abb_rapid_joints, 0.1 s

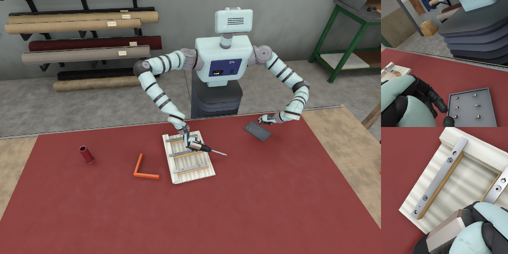R joints 103 81 -114 107 118 -27 132, 552 -226 99, 27 88 -39, 21 -45 -87, 25, tips 12 20 104, 17 59 105, 3 56 105. L joints 58 54 -40 96 147 -116 -20, 435 182 84, -23 10 -97, 39 92 0, 2, tips 15 -29 90, 15 -50 92, 5 -37 62. Torso joints 178. Base. Camera 1181 -383 981, -65 11 -75, 15 99 1
T_ROB_R: MoveAbsJ [102.5,80.6,-113.9,106.7,117.7,-26.8,131.8], vmax, fine, tool0;
T_ROB_R: g_MoveTo 25.2;
T_ROB_R: Set_thumb [12.3,19.9,104.2];
T_ROB_R: Set_index [17.3,59.4,105.3];
T_ROB_R: Set_middle [2.8,56.0,105.3];
T_ROB_L: MoveAbsJ [57.6,53.8,-40.0,95.9,146.7,-115.9,-20.3], vmax, fine, tool0;
T_ROB_L: g_MoveTo 2.2;
T_ROB_L: Set_thumb [14.8,-28.6,90.4];
T_ROB_L: Set_index [15.1,-50.2,91.7];
T_ROB_L: Set_middle [5.4,-36.6,61.9];
Set_torso [178.0];
Set_base [0.0,0.0,0.0];

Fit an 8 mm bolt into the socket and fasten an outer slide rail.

T_ROB_R: MoveAbsJ [102.6,80.6,-113.9,106.7,117.8,-26.9,131.8], vmax, fine, tool0;
T_ROB_R: g_MoveTo 10.5;
T_ROB_R: Set_thumb [14.5,41.4,98.1];
T_ROB_R: Set_index [17.5,42.6,100.4];
T_ROB_R: Set_middle [4.0,48.5,102.4];
T_ROB_L: MoveAbsJ [60.2,50.3,-43.8,92.8,148.9,-120.1,-22.5], vmax, fine, tool0;
T_ROB_L: g_MoveTo 1.9;
T_ROB_L: Set_thumb [14.0,-28.1,90.8];
T_ROB_L: Set_index [14.8,-49.8,91.6];
T_ROB_L: Set_middle [5.4,-36.1,61.2];
